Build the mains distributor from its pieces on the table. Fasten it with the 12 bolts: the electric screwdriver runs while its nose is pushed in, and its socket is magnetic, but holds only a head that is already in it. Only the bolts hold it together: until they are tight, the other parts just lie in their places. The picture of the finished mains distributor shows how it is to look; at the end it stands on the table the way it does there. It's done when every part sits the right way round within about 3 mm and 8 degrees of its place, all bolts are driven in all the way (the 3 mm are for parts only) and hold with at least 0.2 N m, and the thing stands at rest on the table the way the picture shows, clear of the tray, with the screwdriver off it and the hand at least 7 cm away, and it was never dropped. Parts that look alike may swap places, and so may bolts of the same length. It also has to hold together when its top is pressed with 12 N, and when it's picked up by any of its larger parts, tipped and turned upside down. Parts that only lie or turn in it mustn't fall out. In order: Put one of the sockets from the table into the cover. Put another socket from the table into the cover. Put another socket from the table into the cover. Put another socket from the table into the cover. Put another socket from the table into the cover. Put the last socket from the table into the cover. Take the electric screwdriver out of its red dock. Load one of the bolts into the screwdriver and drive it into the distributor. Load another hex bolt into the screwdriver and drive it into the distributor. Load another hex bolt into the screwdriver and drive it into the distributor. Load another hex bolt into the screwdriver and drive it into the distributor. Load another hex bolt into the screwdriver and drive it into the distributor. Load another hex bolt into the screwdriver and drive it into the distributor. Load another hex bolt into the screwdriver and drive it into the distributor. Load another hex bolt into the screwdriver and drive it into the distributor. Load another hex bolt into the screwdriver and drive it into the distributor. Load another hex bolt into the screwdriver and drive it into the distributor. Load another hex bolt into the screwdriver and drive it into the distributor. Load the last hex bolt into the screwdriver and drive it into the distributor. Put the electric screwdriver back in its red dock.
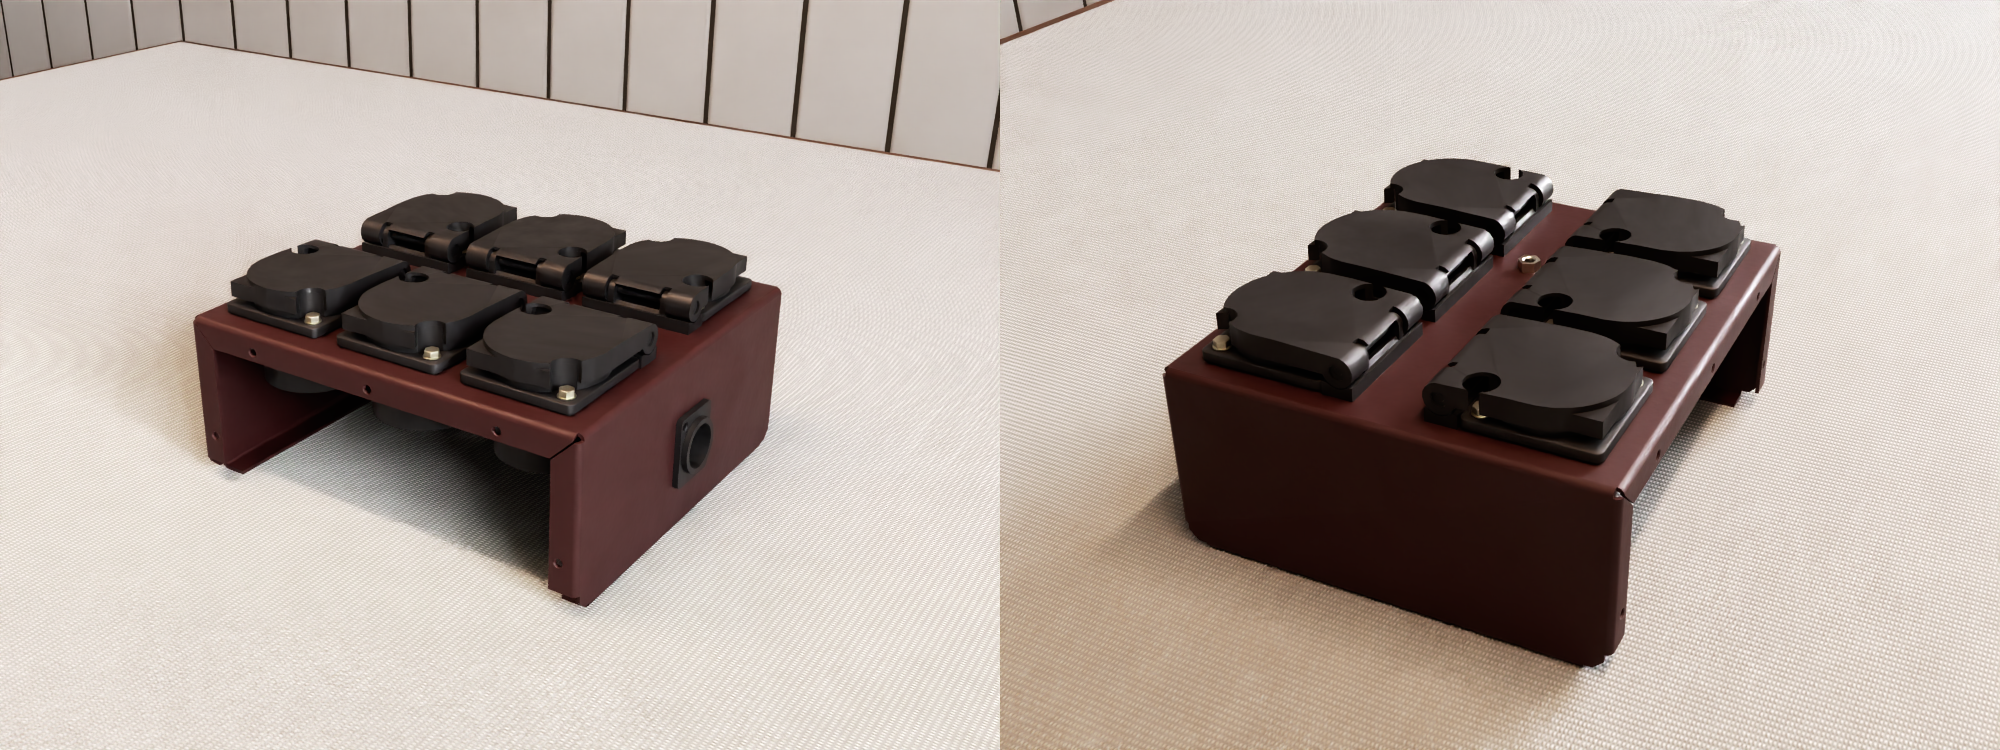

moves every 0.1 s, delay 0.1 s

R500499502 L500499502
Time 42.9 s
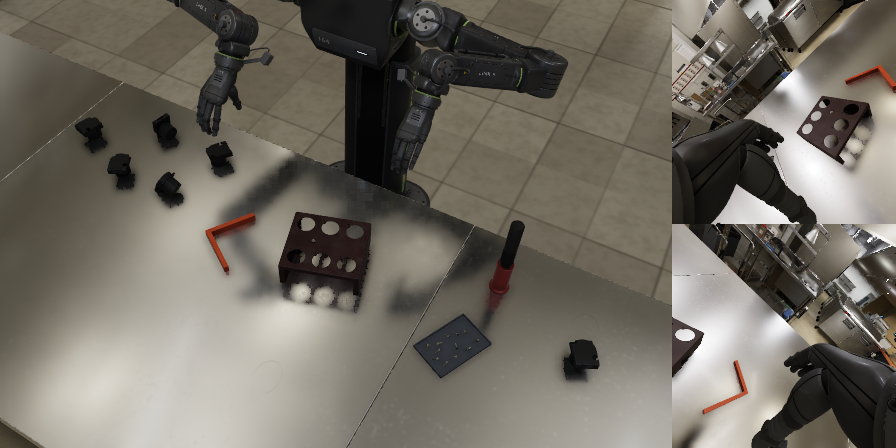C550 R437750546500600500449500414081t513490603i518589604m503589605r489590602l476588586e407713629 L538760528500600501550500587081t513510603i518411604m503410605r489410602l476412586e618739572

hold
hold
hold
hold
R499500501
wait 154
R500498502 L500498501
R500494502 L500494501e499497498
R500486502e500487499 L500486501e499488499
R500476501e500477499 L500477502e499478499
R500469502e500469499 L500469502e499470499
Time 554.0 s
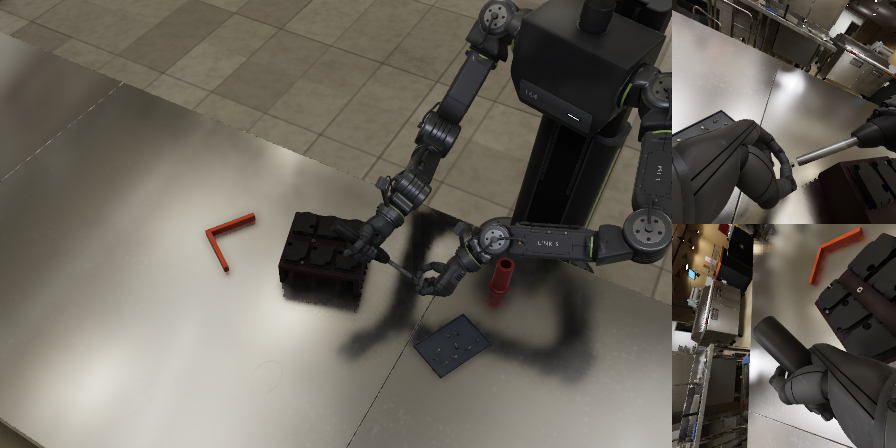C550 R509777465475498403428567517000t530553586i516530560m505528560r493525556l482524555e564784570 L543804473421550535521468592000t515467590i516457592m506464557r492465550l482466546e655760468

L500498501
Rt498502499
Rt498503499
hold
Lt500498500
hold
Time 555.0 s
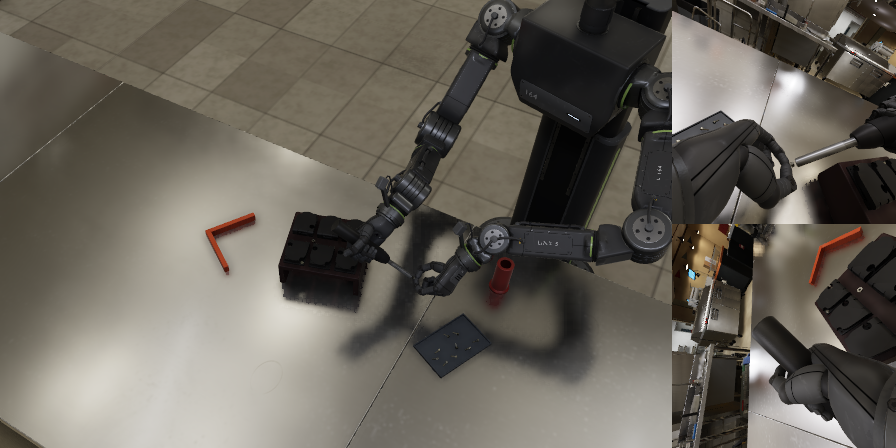C550 R509777465475498403428567517000t530553586i516530560m505528560r492525556l482524555e564784570 L542804473421550535521468592000t515467590i516457592m506464557r492465550l482466546e655760468

hold
hold
hold
Rt498504497
hold
Rt497505497r499512486
hold
Rt498504498
Rt499501499
Rt500501500
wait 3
Rt498503498
hold
hold
Rt498504498
hold
hold
Rt498504498
hold
Rt497504497 L500499501498503502500
L500498501496505503500
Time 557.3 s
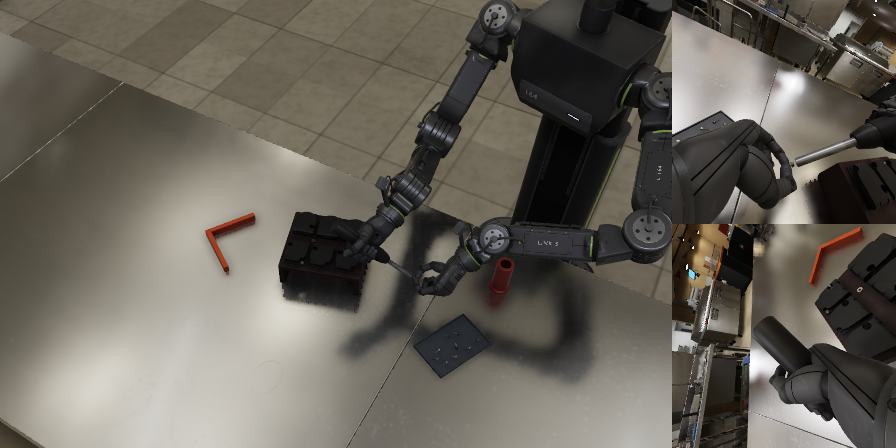C550 R509777465475498403428567517000t530554586i516530560m505528560r493525556l482524555e564784570 L542804473421550535521468592000t515467590i516457592m506464557r492465550l482466546e655760468

Rt498504498 L500498500
Rt499501499 L500498500
Rt500501500 L499498501
hold
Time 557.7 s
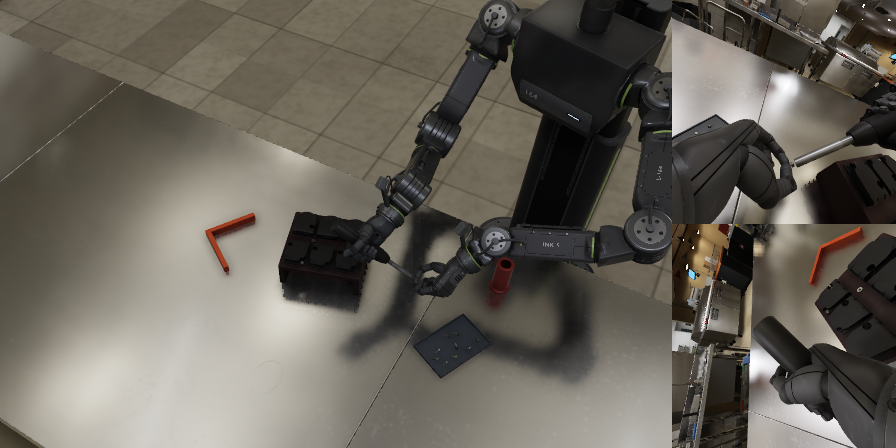C550 R509777465475498403428567517000t529554586i516530560m505528560r493525556l482524555e564784570 L542804473421549537526471592000t515467590i516457592m506464557r492465550l482466546e656760468

L498498502t499498499
L499498501
hold
Rt498503498
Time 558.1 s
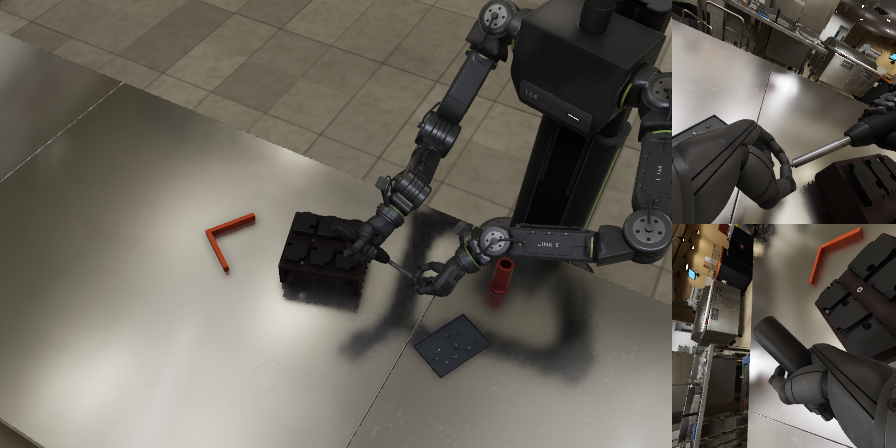C550 R509777465475498403428567517000t530553587i517530560m505528560r493525556l482524555e564784570 L541804473421549537526472592000t514467590i516457592m506464557r492465550l482466546e655760468

hold
Rt498504498
hold
Rt498504498
hold
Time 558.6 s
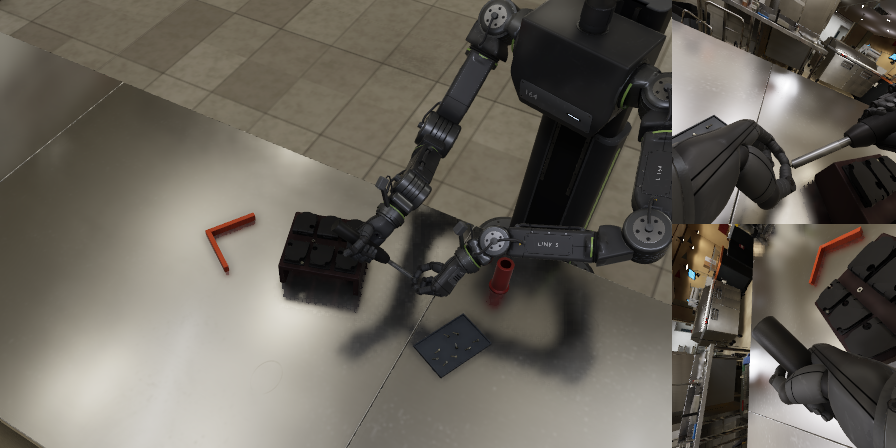C550 R509777465475498403428567517000t530554586i516530560m505528560r493525556l482524555e564784570 L541803473421549537526472592000t514467590i516457592m506464557r492465550l482466546e655760468

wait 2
Rt497505497
Lt501497499
Rt498504498
Rt499502499 Lt501498499
Rt500501499
hold
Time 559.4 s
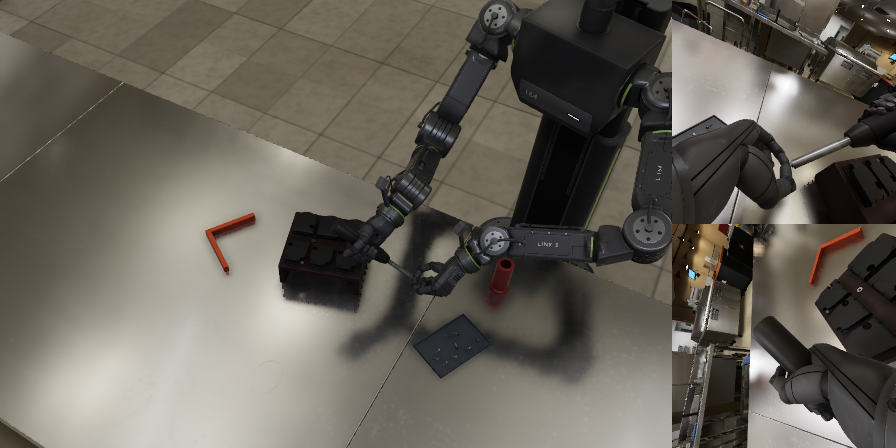C550 R509777465475498403428567517000t529554586i516530560m505528560r493525556l482524555e564784570 L541803473421549537526472592000t514467590i516457592m506464557r492465550l482466546e655760468

hold
hold
Rt498503499
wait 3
Rt498504498
hold
Rt498504497
hold
Rt498505497 L500498501
hold
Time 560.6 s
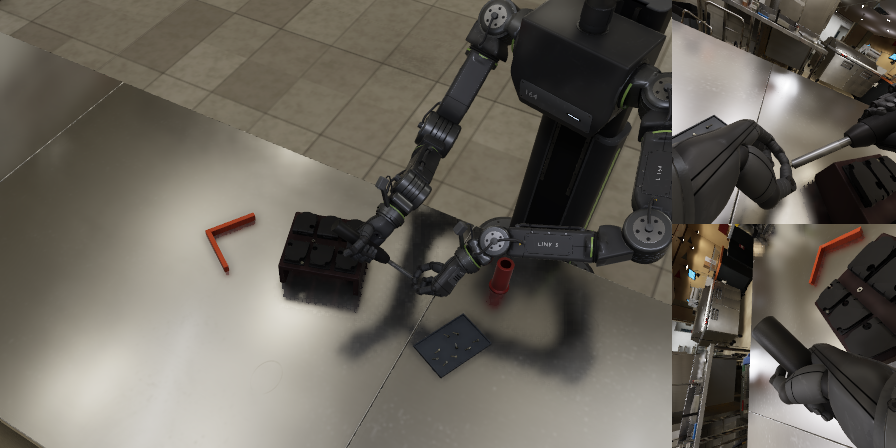C550 R509777465475498403428567517000t529554586i516530560m505528560r493525556l482524555e564784570 L541803473421549537526472592000t514467590i516457592m506464557r492465550l482466546e655760468

Rt497505498 L499498501
hold
hold
Rr498512487
L501499501
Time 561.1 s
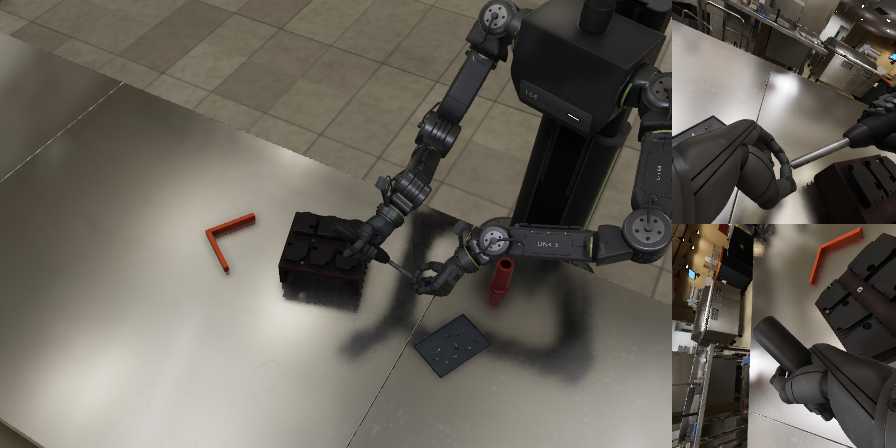C550 R509777465475498403428567517000t529554586i516530560m505528560r492525556l482524555e564784570 L541803473421549537526472592000t514468590i516457592m506464557r492465550l482466546e655760468

Rt498505496
hold
Rt499502498 Lt500497498
hold
Rt499502499
Rr499512486
Rt499501500
hold
Li500502499
Rt499502499
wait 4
Rt499503499
Rt499503498
Rt498504498
hold
Rl500511482
Rt498504498
hold
hold
Rt498505497
R501498501501500499500l499511483
hold
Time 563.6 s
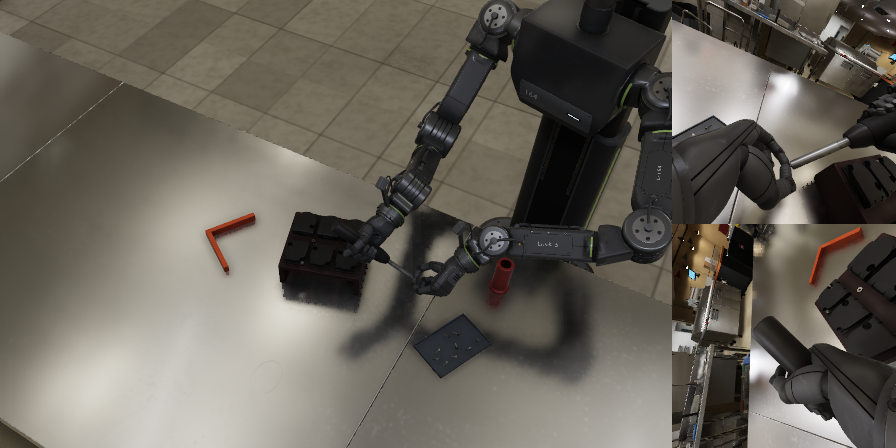C550 R509777465475498403428567517000t529554586i516530560m505528559r493525556l483524555e564784570 L541803473421549537526472592000t514468590i516457592m506464557r492465550l482466546e655760468

Lt501497499
Rl498510483
Rt497505497
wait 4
Rt498506496
hold
Ri502507486
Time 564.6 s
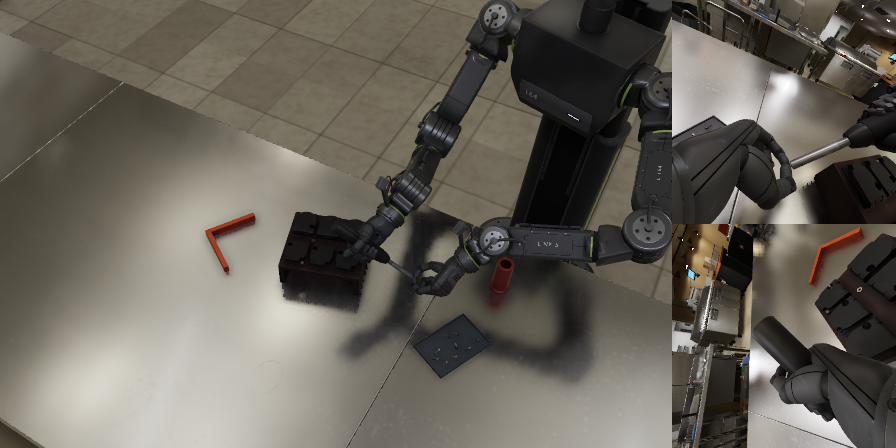C550 R509777465475498403428567517000t529554586i516530560m505528560r493525556l482524555e564784570 L541803473421549537526472592000t514468590i516457592m506464557r492465550l482466546e655760468

hold
hold
Rt499502499l500511483
Rt500501500
hold
Rt499501499
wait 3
Ri501508487
hold
Rr499512487l499510483
Rt499502499
Rt498503499
hold
Rt498504499l498510484
hold
Rt498504498
hold
Rt498505497
Rl499511484
Rt497505497
Rt497505496
Rr498512487
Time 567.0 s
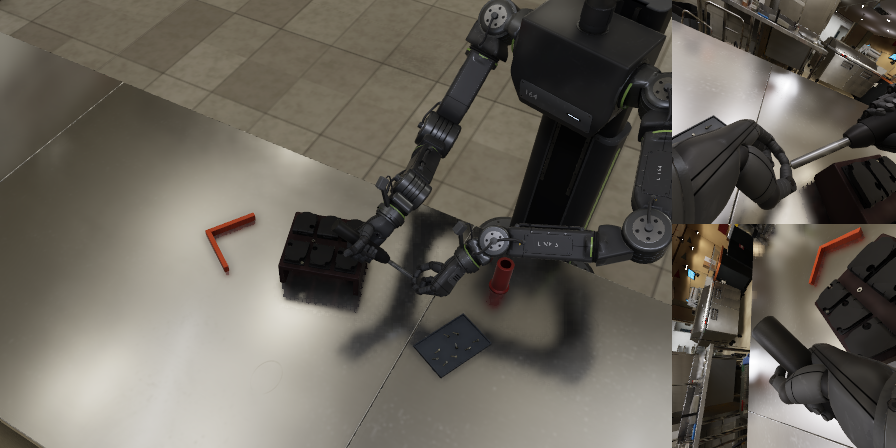C550 R509777465475498403428567517000t529554586i516530560m505528559r493525556l482524555e564784570 L541803473421549537526472592000t514468590i516457592m506464557r492465550l482466546e655760468

Rt498505496
Rt498505497
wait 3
Rl500511483 L500499501
Rt498506497 Lt500498499i500501499
Lt500499500i500501500
Lt500501500i500499500
Rl499510483 Lt500502500i500498500
Lt500503500i499497500
Ri501508487 Lt500504500i499497500
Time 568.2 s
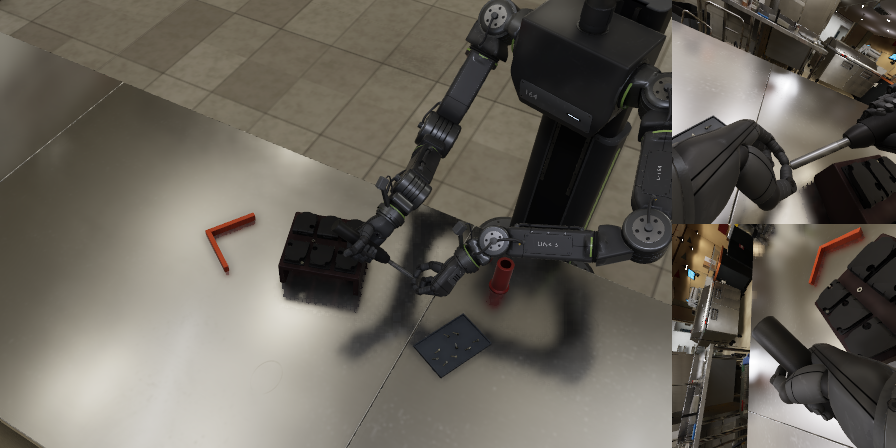C550 R509777465475498403428567517000t529554586i516530560m505528559r492525556l482524555e564784570 L541803473421549537526472592000t514469590i516456592m506464557r492465550l482466546e655760468

Lt500504500i499495500
Lm500500501r500500501l500500501
Lt501500500i499496500m500500502r500501502l500501502
Lt500498500i500498500m500499503r500501503
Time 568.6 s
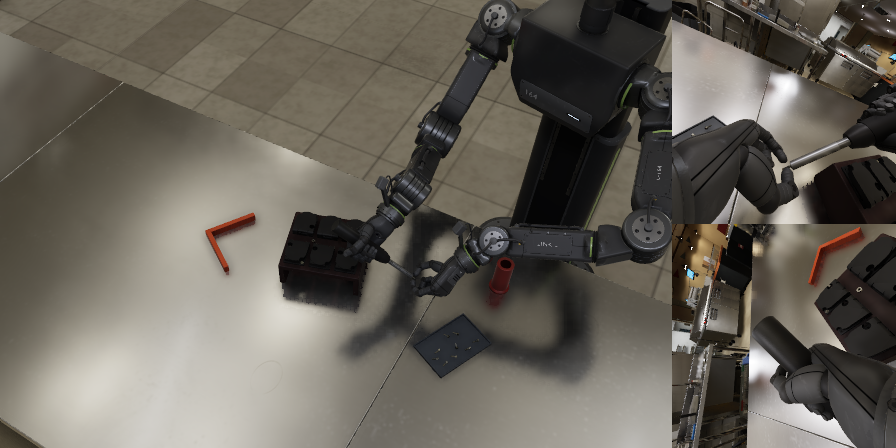C550 R509777465475498403428568517000t529555586i516530560m505528559r492525556l482524554e564784570 L541803473421549537526472592003t514473590i515451592m506464557r492465551l482466546e655760468

Ri502508487r499512487 L501500501m500499503r500501503l501501502
Rl499510484 L502501501t500499500m500500502l500500501
R497496502 L503501501m500500502r500500502l500500501
R492491503500500501500t498505497 Ll500500501
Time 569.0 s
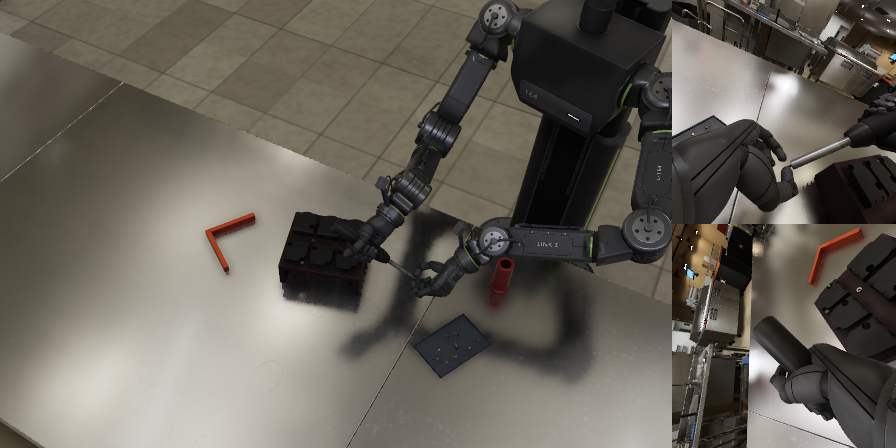C550 R509777465475498403428568517000t529555586i517530560m505528559r493525556l482524555e564784570 L541804473421549537526472592002t514471590i515449592m506463561r492466554l482467548e655760468

R489488505500499505500t499502499 Ll500500501
R489487506501497511500t500501499e486496508 Lm500500501l500500501
R489487506501495516500
R490486507501494519500t499501499
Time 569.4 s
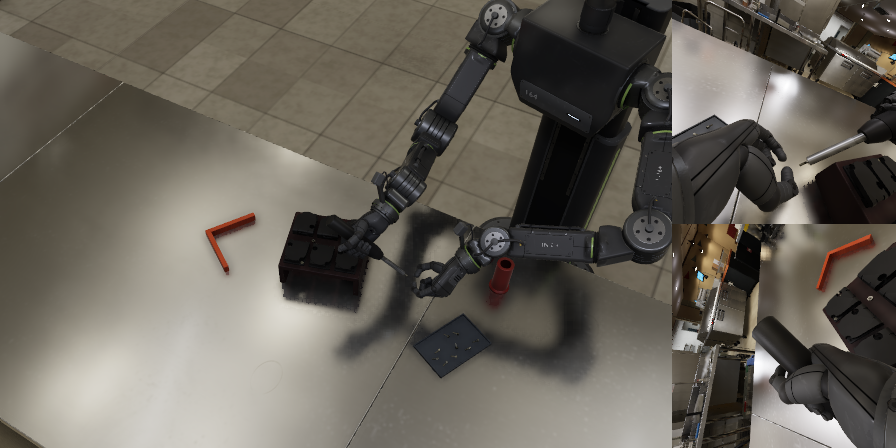C550 R506773466477497403423562516000t530553586i517530560m505528559r493525556l482524555e561783571 L542804473421549537526471592002t515471590i515449592m506463562r492466555l482467550e655760468

R490486507501493521500t498502499r499512486
R491486508501493521500
R491487508501492522500
R491486508500492522500t499502499
